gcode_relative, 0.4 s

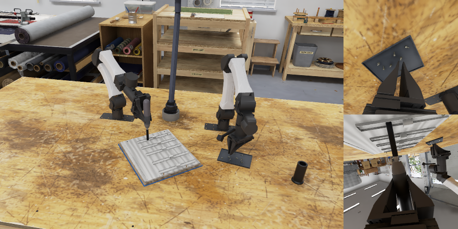R 276 -68 133, 65 70 -30, -73 68 0, 31. L 318 333 31, 0 0 -100, -80 -60 0, 9. Camera 1373 222 798, -86 -14 -49, -17 99 2

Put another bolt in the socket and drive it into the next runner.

T1 G91 G1 X0.5 Y0.9 Z1.6 A-0.4 B0.2 C0.0 S26.6
T2 G91 G1 X0.0 Y0.0 Z0.0 A0.0 B0.0 C0.0 S8.5
